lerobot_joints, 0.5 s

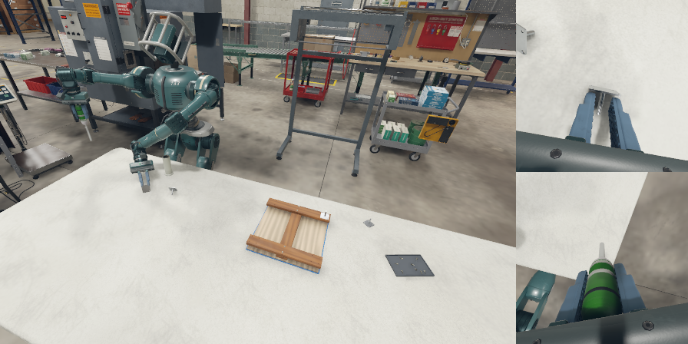R joints 100 71 -82 110 99 -105 11, 400 -339 1058, 0 0 -100, 50 -87 0, 31. L joints 81 0 -123 85 51 -90 141, 482 60 786, 52 47 -71, 66 -75 0, 19. Torso joints 389. Base. Camera 1265 926 1595, -78 -26 -56, -34 94 4
{"right_j1.pos": 99.9, "right_j2.pos": 70.6, "right_j3.pos": -82.4, "right_j4.pos": 110.4, "right_j5.pos": 99.2, "right_j6.pos": -104.8, "right_j7.pos": 11.3, "right_grip.pos": 28, "left_j1.pos": 80.8, "left_j2.pos": -0.3, "left_j3.pos": -123.3, "left_j4.pos": 84.6, "left_j5.pos": 50.9, "left_j6.pos": -89.5, "left_j7.pos": 141.4, "left_grip.pos": 17, "t1.pos": 389.0, "forward.pos": 0.0, "left.pos": 0.0, "turn_left.pos": 0.0}

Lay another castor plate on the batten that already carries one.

{"right_j1.pos": 99.9, "right_j2.pos": 70.6, "right_j3.pos": -82.4, "right_j4.pos": 110.4, "right_j5.pos": 99.3, "right_j6.pos": -104.8, "right_j7.pos": 11.3, "right_grip.pos": 0, "left_j1.pos": 79.8, "left_j2.pos": 0.1, "left_j3.pos": -123.9, "left_j4.pos": 83.2, "left_j5.pos": 50.0, "left_j6.pos": -88.1, "left_j7.pos": 140.8, "left_grip.pos": 17, "t1.pos": 389.0, "forward.pos": 0.0, "left.pos": -0.2, "turn_left.pos": 0.0}
